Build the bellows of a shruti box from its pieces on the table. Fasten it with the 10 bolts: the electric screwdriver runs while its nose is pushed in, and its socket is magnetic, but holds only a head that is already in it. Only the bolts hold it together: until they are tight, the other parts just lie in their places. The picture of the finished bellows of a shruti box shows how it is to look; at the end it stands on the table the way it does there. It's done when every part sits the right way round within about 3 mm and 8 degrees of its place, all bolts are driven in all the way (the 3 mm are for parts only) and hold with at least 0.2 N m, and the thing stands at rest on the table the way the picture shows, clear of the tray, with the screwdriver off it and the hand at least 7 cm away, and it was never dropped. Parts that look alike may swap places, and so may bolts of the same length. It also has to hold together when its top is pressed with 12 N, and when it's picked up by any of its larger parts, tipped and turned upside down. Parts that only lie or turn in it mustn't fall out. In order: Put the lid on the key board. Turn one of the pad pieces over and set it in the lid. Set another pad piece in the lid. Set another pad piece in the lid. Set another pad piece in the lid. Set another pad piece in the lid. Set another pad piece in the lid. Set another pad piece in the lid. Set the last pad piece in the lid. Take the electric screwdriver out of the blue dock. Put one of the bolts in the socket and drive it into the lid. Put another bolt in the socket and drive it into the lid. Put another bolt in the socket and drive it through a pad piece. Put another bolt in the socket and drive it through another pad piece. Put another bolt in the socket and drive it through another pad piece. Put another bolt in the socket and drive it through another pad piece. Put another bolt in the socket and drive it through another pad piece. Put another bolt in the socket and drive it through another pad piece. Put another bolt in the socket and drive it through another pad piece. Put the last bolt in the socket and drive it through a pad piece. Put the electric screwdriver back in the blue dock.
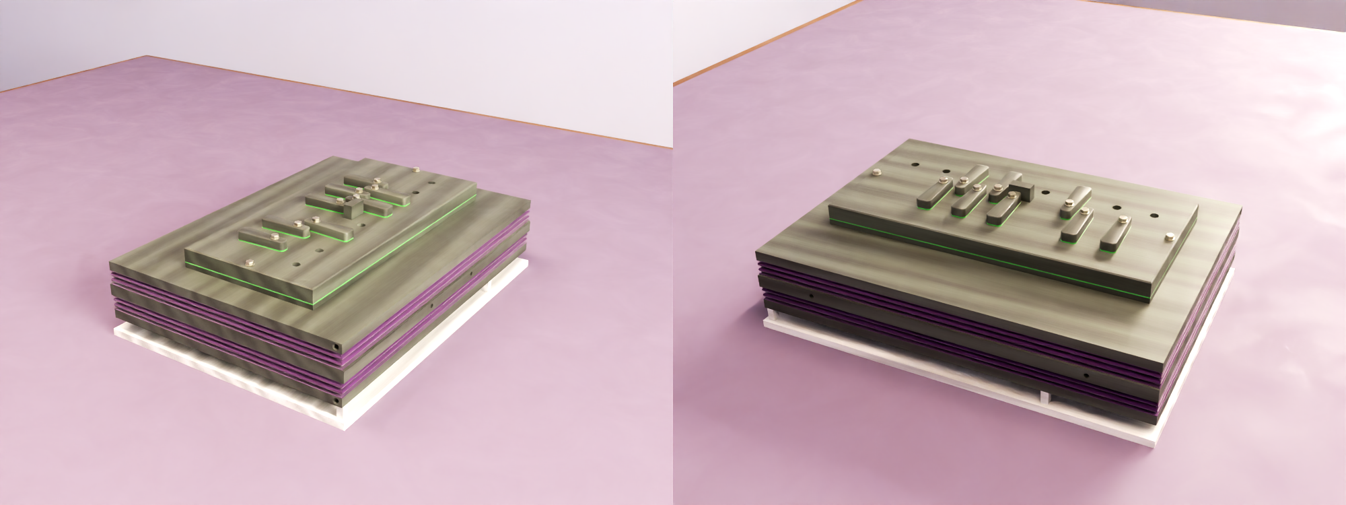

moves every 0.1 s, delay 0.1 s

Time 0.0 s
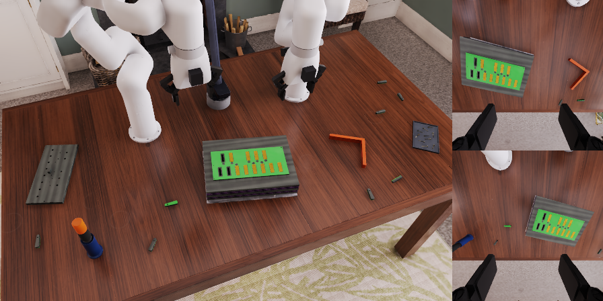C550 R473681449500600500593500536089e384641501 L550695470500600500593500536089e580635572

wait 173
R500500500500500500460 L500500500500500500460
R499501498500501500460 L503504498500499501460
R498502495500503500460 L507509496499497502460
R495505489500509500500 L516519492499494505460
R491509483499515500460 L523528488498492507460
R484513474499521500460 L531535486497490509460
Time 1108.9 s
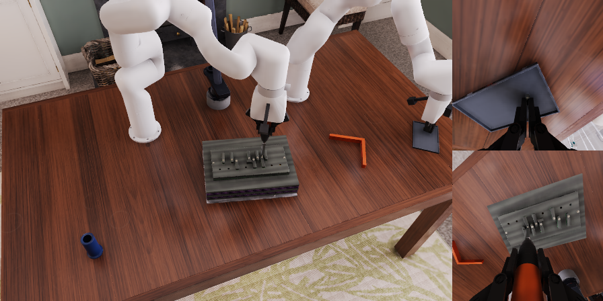C550 R528714451500600499402500519030e431635494 L696770507511599489570500572003e611649543

hold
hold
hold
hold
hold
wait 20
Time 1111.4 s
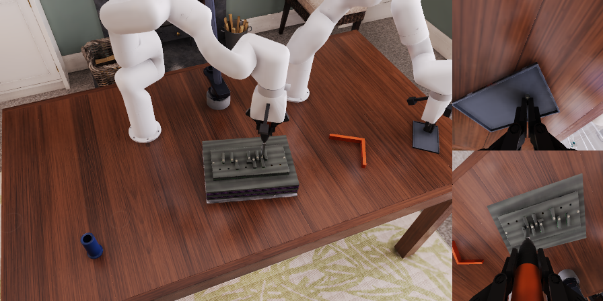C550 R528714451500600499402500519030e431635494 L696770507511599489570500572002e611649543

hold
hold
hold
hold
hold
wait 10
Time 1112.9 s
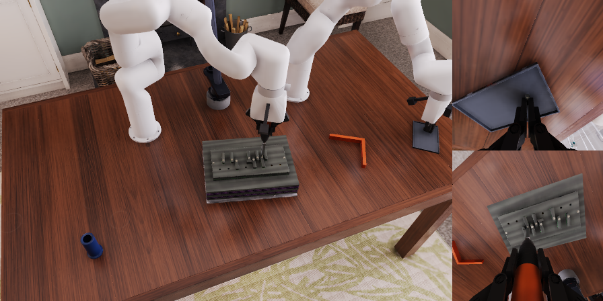C550 R528714451500600499402500519030e431635494 L696770507511599489570500572002e611649543

hold
hold
hold
hold
hold
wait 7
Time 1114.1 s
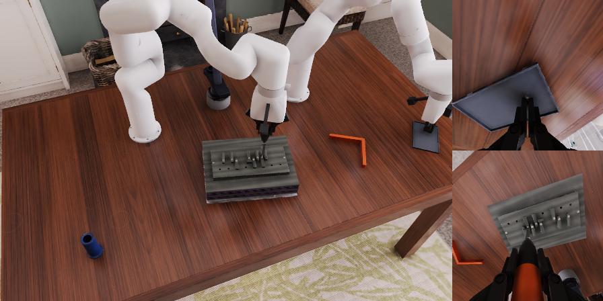C550 R528714451500600499402500519030e431635494 L696770507511599489570500572002e611649543

hold
hold
hold
hold
hold
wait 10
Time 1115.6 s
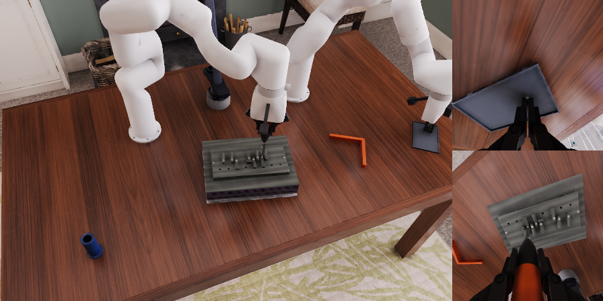C550 R528714451500600499402500519030e431635494 L696770507511599489570500572002e611649543

hold
hold
hold
hold
hold
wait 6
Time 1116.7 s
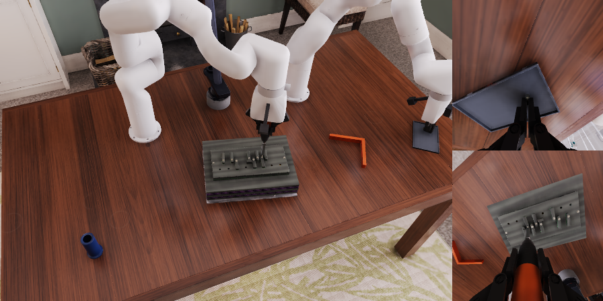C550 R528714451500600499402500519030e431635494 L696770507511599489570500572002e611649543

hold
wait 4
R501500499
R501501499
R500502499
R500501500
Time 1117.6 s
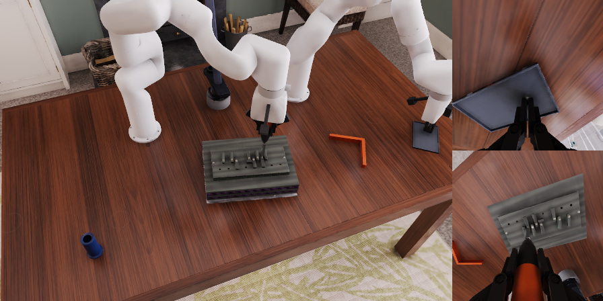C550 R528715451500600499402500519030e431635494 L696770507511599489570500572002e611649543

R500501500
R500502500
hold
R500502500
R500502500
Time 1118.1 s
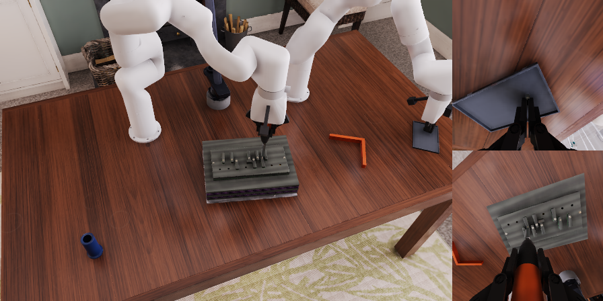C550 R528716451500600499402500519030e431635494 L696770507511599489570500572002e611649543

R500503500
R500502500
R500502500
R500503500
R500503500
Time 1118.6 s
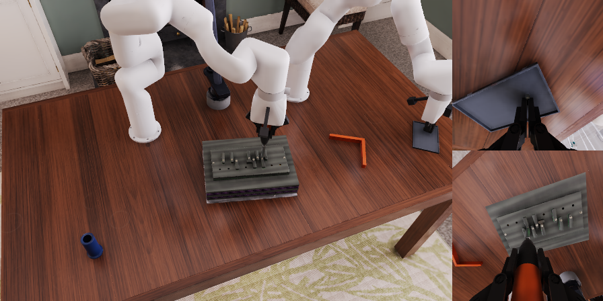C550 R528717451500600499402500519030e431635493 L696770507511599489570500572002e611649543

R500502500
R500501500
R500501500
R500501500
R500501500
